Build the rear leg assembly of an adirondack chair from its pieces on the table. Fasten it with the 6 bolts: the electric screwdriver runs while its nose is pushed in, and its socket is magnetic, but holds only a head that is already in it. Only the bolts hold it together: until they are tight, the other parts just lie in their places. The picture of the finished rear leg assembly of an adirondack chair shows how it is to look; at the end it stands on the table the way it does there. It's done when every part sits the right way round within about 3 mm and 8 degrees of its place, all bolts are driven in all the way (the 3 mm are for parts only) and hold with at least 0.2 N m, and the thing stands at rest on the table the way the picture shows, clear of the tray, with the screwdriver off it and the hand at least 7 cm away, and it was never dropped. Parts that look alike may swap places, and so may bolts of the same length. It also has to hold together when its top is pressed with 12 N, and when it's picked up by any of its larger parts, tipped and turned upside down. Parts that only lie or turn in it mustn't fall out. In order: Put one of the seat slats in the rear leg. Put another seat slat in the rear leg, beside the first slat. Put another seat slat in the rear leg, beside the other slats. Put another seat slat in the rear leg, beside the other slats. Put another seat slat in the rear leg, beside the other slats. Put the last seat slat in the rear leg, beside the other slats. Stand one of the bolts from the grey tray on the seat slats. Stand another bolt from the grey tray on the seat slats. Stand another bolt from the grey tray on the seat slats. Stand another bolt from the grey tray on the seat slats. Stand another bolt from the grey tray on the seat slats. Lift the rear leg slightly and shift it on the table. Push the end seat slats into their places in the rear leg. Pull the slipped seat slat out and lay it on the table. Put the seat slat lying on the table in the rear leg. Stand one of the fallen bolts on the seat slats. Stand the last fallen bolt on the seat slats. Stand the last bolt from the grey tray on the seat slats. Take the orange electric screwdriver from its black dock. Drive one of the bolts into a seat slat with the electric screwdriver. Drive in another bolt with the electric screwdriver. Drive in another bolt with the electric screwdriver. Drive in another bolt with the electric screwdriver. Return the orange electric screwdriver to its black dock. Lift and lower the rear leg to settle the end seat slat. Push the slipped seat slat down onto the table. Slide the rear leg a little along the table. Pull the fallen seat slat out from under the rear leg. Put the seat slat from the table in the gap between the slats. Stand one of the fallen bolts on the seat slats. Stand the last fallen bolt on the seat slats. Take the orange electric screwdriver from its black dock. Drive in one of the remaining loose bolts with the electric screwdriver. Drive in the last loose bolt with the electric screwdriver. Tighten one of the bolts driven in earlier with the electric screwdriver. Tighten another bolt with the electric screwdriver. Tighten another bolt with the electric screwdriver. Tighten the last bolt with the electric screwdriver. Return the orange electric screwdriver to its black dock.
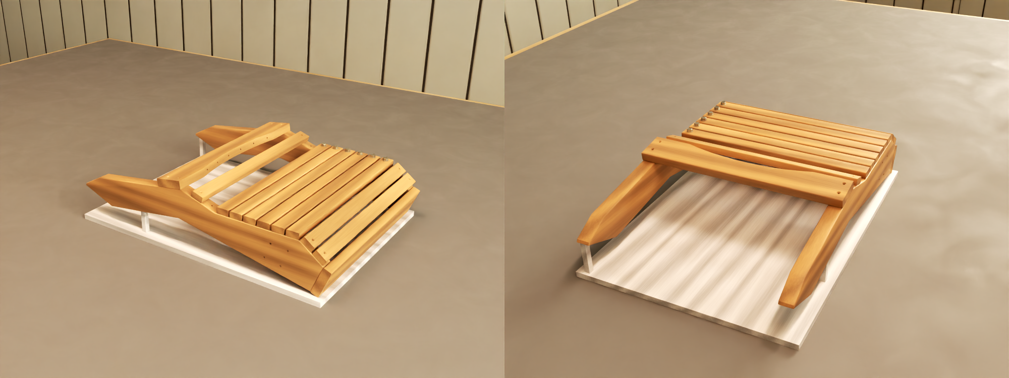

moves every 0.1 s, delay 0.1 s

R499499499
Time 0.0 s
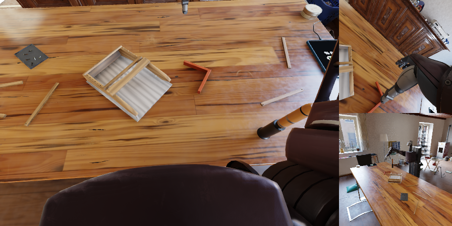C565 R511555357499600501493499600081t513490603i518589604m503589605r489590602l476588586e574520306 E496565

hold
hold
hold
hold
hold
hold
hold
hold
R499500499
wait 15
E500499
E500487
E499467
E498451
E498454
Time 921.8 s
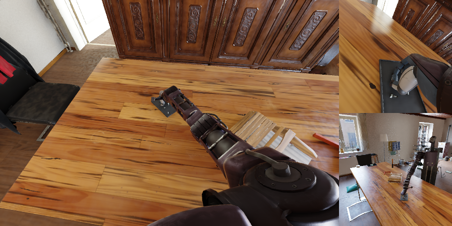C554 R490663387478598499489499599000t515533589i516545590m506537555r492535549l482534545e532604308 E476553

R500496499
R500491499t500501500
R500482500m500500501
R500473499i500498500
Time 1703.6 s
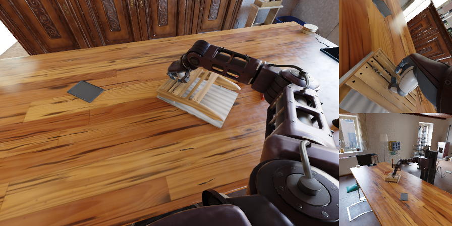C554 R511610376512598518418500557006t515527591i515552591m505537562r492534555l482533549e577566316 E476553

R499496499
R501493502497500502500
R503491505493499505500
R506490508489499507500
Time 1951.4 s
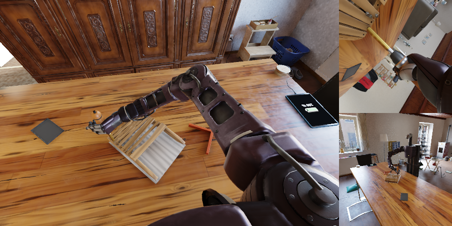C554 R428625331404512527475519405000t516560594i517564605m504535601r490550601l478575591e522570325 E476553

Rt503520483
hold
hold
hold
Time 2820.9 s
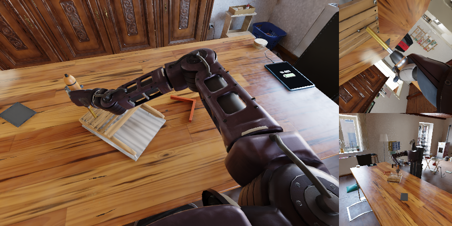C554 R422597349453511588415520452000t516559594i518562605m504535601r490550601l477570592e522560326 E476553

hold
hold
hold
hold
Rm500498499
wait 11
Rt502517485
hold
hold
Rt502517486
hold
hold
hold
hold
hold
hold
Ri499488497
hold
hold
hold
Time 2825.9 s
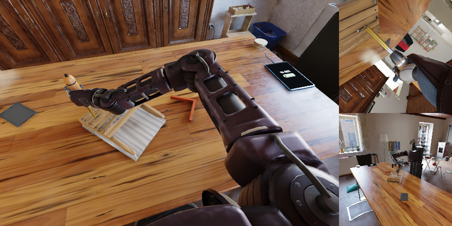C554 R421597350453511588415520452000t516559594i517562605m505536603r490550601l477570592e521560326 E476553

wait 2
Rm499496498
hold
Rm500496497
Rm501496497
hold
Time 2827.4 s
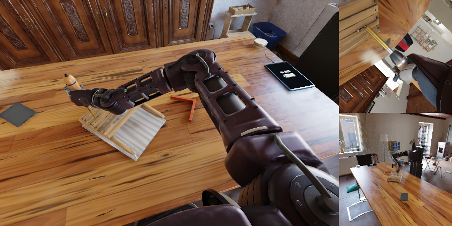C554 R421597350453511588415520452000t517559594i518562605m505536602r490550601l477570592e521560326 E476553

hold
hold
Rm500496498
Rm500496497
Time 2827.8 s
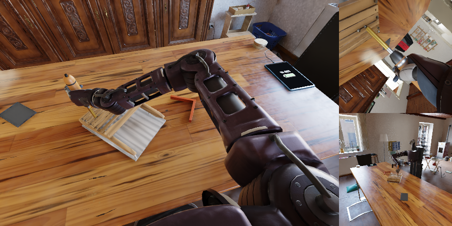C554 R421597350453511588415520452000t516559594i517562605m504536603r490550601l477570592e521560326 E476553

hold
hold
Rm499498500
hold
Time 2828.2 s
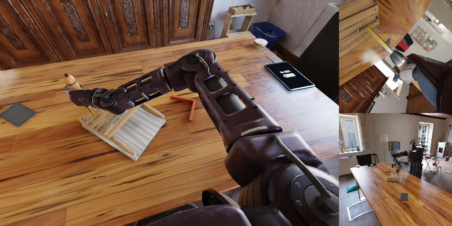C554 R421597350453511588415520452000t517559594i518562605m505535601r490550601l477570592e521560326 E476553

Rm499497499
Rm501495497
hold
hold
Rm501497499
hold
hold
Rm501497498
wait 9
R499500499500500501500
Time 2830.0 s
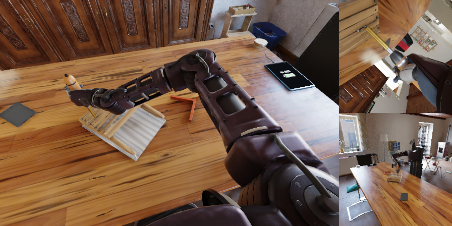C554 R421597350453511588415520452000t515559594i517562605m503535601r490550601l477570592e521560326 E476553

R499501499
R499502498
R500501498
R500501498
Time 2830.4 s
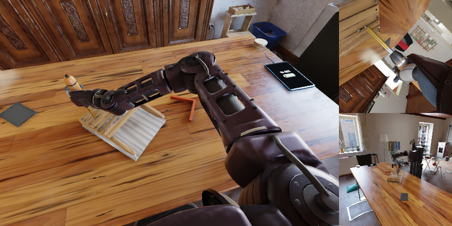C554 R421598350453511588414519452000t515559594i517562605m503535601r490550601l477570592e521561326 E476553

hold
R500501499
hold
R500501499
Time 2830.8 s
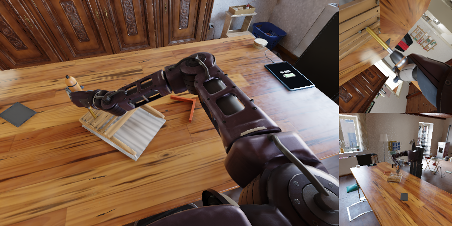C554 R421598350453511588414519452000t515559594i517562605m503535601r490550601l477570592e521562326 E476553

R499501499
hold
R499501498
R500502498
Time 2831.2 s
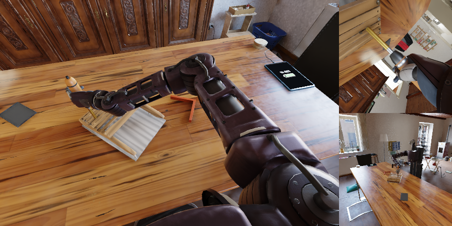C554 R421599350453511588414519452000t515559594i517562605m503535602r490550601l477570592e521562326 E476553

hold
R500503499
R499502499
hold
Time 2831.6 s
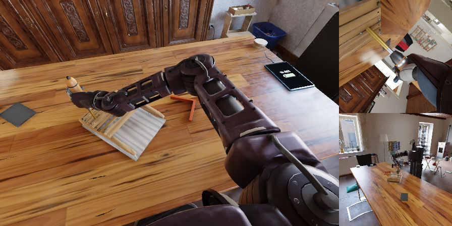C554 R421599350453511588414519452000t515559594i517562605m503535602r490550601l477570592e521563326 E476553

R499502499
hold
hold
hold
R500500499
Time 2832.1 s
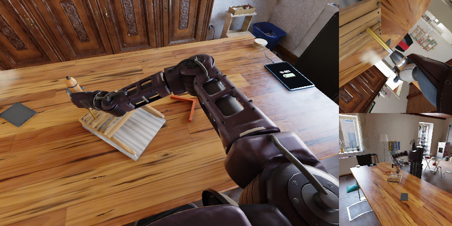C554 R421599350453511588414519452000t515559594i517562605m503535602r490550601l477570592e521563326 E476553

R500499499
R500497499
R499496499
R499495499
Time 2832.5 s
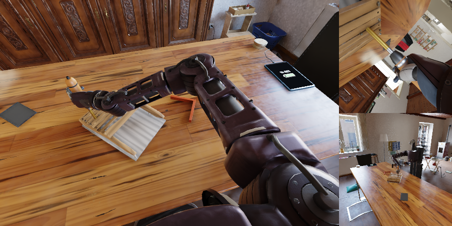C554 R421599350453512588415519452000t515559594i517562605m503535602r490550601l477570592e521563326 E476553

R500493498
R501492498
R500492498
R499492498
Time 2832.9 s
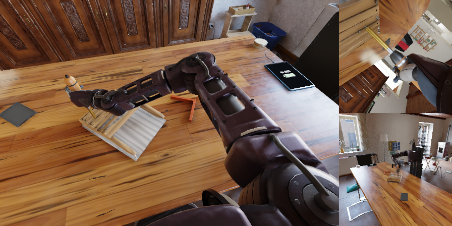C554 R421597350453511588414519452000t515559594i517562605m503535602r490550601l477570592e522561326 E476553

R499493498
R500493499
R500494499
R500495499
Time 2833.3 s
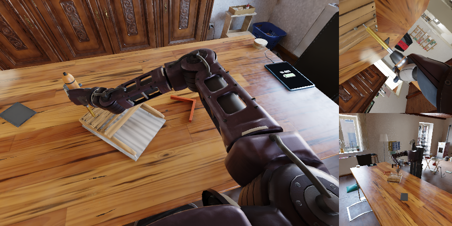C554 R421595350453511588414519452000t515559594i517562605m503535602r490550601l477570592e522559326 E476553

hold
hold
hold
Rm501498499
hold
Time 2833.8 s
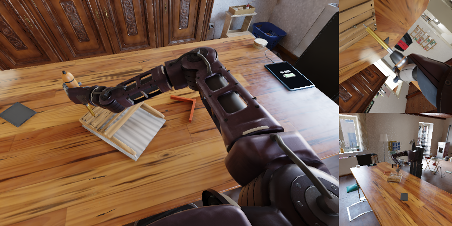C554 R421594350453511588414519452000t515559594i517562605m503535602r490550601l477570592e522559327 E476553

hold
Rm499498500
Rm499499500
Rm499498499
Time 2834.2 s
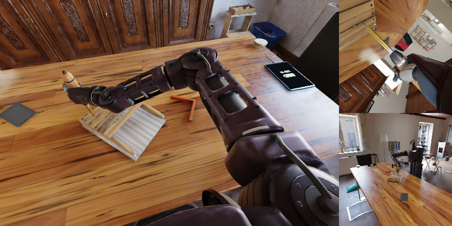C554 R421594350453511588414519452000t516559594i518562605m505536602r490550601l477570592e522559327 E476553

Rm500496497
hold
hold
Rm501497499
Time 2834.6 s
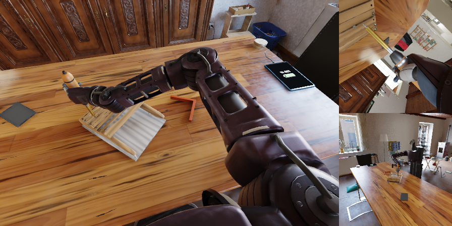C554 R421594350453511588414519452000t515559594i517562605m503535601r490550601l477570592e522559327 E476553

hold
hold
hold
hold
Ri499488498
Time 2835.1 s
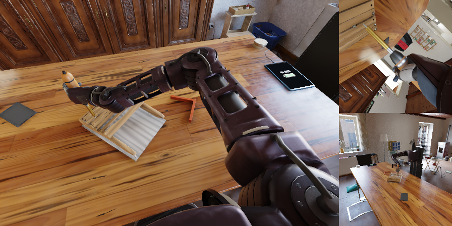C554 R421594350453511588414519452000t515559594i517562605m504536602r490550601l477570592e522559327 E476553

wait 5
Rt503516486
hold
hold
Rt502516487
hold
hold
hold
hold
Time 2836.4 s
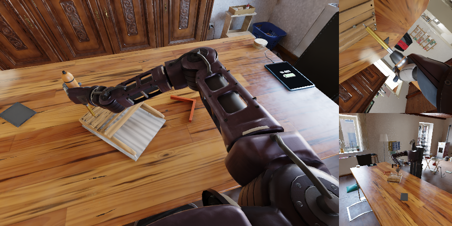C554 R421594350453511588414519452000t515559594i517562605m504536602r490550601l477570592e522559327 E476553

hold
hold
hold
hold
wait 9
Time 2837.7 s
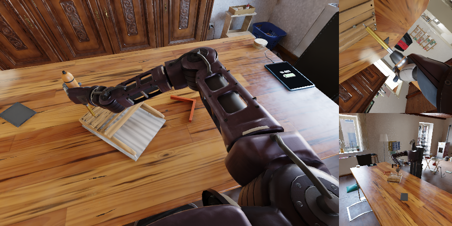C554 R421594350453511588414519452000t515559594i517562605m504536602r490550601l477570592e522559327 E476553

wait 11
Ri500488498
R500498495
R501498490
R501497482
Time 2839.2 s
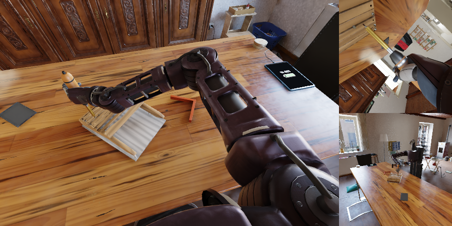C554 R421594349453511588414519452000t515559594i517562605m504536602r490550601l477570592e522559326 E476553

R501498477e496495500
R501499477
R501502482
R501501489
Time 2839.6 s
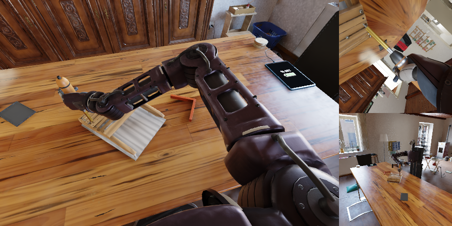C554 R422592341453511588415519452000t515559594i517562605m504536602r490550601l477570592e521556327 E476553

R500502493
R500501496m500496498
hold
hold
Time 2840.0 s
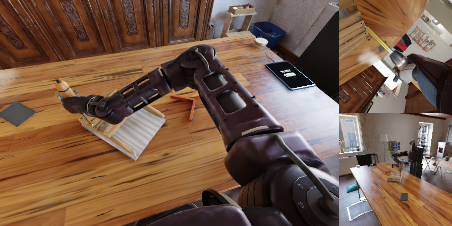C554 R422593339453511588414519452000t515559594i517562605m504535602r490550601l477570592e521557326 E476553

Rt502516487
hold
hold
hold
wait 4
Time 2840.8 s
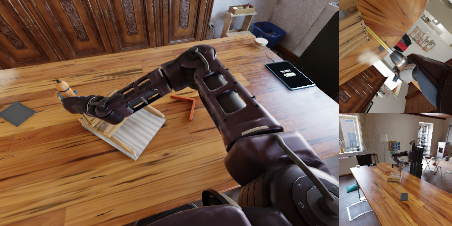C554 R422593339453511588414519452000t516559594i517562605m505536602r490550601l477570592e521557326 E476553

hold
hold
hold
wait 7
Rm500496497
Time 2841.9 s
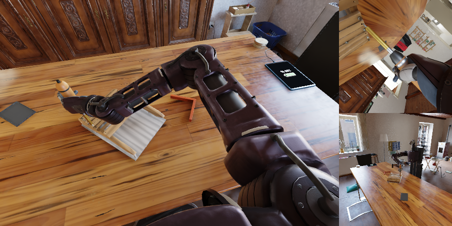C554 R422593339453511588414519452000t516559594i517562605m505536602r490550601l477570592e521557326 E476553

hold
Ri500489498m500496498
Ri500488497m500499500
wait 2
Ri500489498m501498499
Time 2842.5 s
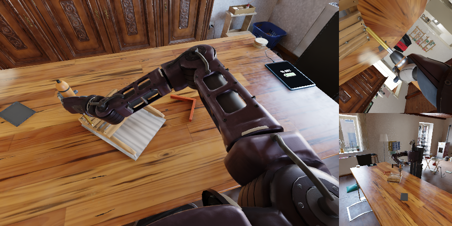C554 R422593339453511588414519452000t515559594i517562605m503535602r490550601l477570592e521557326 E476553

hold
hold
Rm500496498
hold
